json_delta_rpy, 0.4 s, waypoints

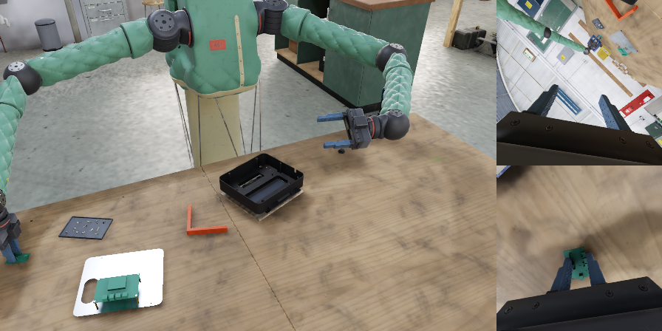R 627 -902 16, 0 0 -100, -94 34 0, 27. L 859 28 340, -26 -97 -1, 84 -22 -50, 77. Camera 1693 -548 913, -76 31 -57, 39 92 -2

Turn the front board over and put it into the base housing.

{"right": {"position": {"x": 0.2, "y": 0.1, "z": 5.0}, "rotation": {"roll": 0.1, "pitch": 0.2, "yaw": 0.0}, "grip": 0.16}, "left": {"position": {"x": -0.2, "y": 0.1, "z": 0.2}}}
